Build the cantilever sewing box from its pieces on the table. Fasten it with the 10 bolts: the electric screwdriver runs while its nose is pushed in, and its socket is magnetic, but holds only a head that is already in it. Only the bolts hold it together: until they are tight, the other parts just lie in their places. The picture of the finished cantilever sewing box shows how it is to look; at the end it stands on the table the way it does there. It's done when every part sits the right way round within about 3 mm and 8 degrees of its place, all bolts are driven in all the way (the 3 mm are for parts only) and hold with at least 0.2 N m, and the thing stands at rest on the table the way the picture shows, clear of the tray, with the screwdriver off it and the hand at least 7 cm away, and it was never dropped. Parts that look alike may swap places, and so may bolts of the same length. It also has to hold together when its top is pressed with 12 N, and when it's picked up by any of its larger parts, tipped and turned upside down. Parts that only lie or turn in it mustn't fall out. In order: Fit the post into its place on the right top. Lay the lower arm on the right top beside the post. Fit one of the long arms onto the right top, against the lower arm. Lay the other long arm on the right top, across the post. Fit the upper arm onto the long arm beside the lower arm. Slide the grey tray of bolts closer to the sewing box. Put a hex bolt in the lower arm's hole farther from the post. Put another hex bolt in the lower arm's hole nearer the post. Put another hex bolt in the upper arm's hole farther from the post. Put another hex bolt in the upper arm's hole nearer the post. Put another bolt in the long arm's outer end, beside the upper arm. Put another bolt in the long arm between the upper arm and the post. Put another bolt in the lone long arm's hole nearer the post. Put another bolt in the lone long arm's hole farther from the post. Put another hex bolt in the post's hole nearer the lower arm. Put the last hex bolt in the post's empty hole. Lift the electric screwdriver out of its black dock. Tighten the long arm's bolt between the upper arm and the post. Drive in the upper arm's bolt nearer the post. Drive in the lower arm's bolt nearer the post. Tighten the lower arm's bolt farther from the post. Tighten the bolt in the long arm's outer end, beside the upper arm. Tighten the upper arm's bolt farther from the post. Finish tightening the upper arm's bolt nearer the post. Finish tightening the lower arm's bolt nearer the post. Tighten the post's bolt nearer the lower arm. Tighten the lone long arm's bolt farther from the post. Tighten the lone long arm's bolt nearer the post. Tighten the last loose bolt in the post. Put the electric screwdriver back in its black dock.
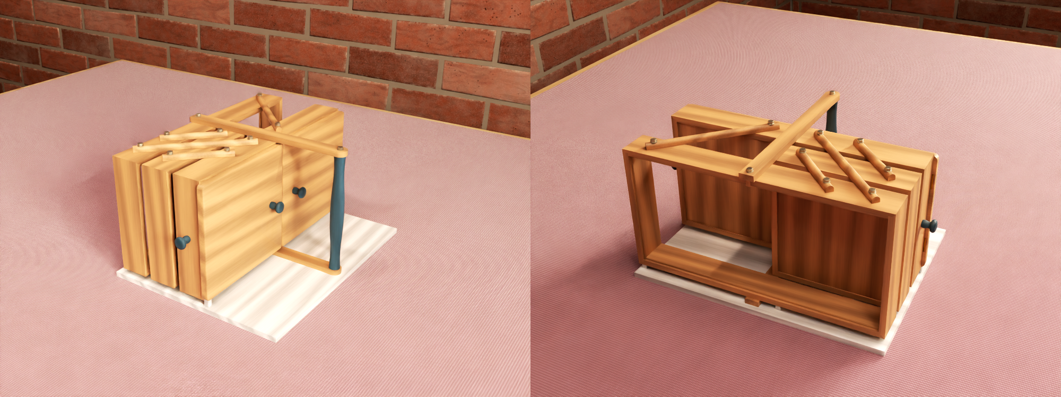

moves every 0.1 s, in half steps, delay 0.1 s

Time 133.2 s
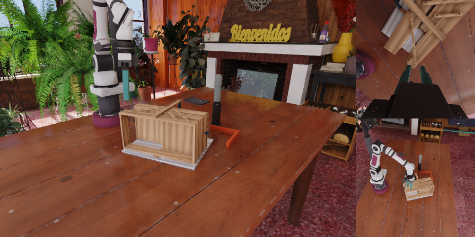C521 R454548424496600495516496401033

R400518466493536492500
R401520467493536492500
R401524467492536493500
R401526467492536493500
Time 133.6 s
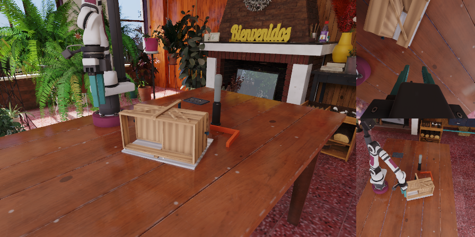C521 R434552417502600491489491401034

R400528466492538493500
R401530464493536492500
R401530464491536492500
R401532464491536492500
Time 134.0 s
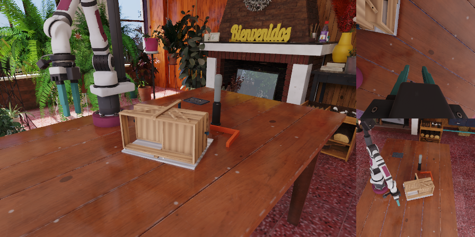C521 R413558410507599485463489408034

R402532465492536493500
R402532465493536492500
R400532466492536493500
R400534466492536493500
